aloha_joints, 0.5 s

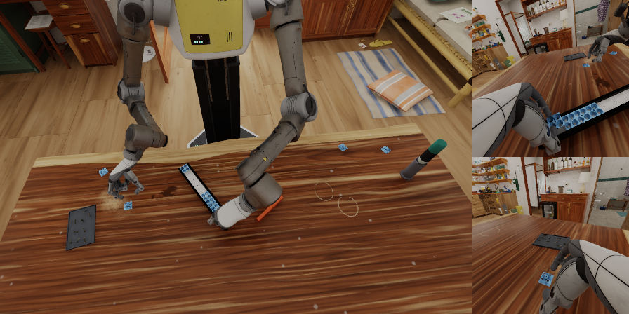R joints -4 25 -21 112 -22 -78 118, 541 -371 40, 55 14 -82, 21 -98 -2, 24, tips 15 22 122, 17 78 124, 7 47 80, -11 43 71. L joints 45 15 -37 73 66 -67 -13, 662 -33 60, -28 -18 -94, -52 85 -1, 11, tips 17 -31 122, 18 -69 124, 7 -48 72, -11 -45 64. Torso joints 765. Base. Camera 975 4 869, -56 4 -83, 10 99 -2
[0.787, 0.253, -0.652, 1.276, 1.151, -1.169, -0.221, 0.11, 0.017, -0.031, 0.122, 0.018, -0.069, 0.124, 0.007, -0.048, 0.072, -0.011, -0.045, 0.064, -0.068, 0.428, -0.367, 1.956, -0.392, -1.368, 2.057, 0.23, 0.015, 0.022, 0.122, 0.017, 0.078, 0.124, 0.007, 0.047, 0.080, -0.011, 0.043, 0.071, 0.765, 0.000, 0.000, 0.000]

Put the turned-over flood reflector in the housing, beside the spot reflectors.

[0.787, 0.253, -0.651, 1.277, 1.151, -1.169, -0.221, 0.00, 0.016, -0.035, 0.121, 0.019, -0.066, 0.123, 0.007, -0.048, 0.072, -0.011, -0.044, 0.064, -0.060, 0.393, -0.356, 1.926, -0.433, -1.399, 2.092, 0.23, 0.016, 0.022, 0.122, 0.017, 0.078, 0.124, 0.007, 0.047, 0.079, -0.011, 0.043, 0.071, 0.765, 0.000, 0.000, 0.000]
